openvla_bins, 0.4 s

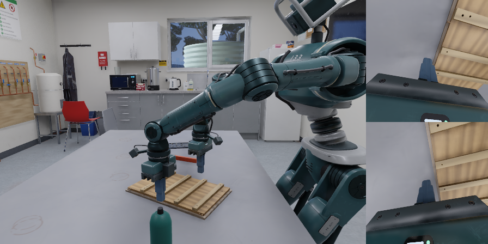R 69 186 929, 1 98 19, -55 17 -82, 0. L -68 228 727, 2 98 19, 55 -17 82, 0. Base. Camera 404, -1 -98 -19

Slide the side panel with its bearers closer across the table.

126 149 127 128 128 128 0 132 145 136 128 128 129 0 128 128 128
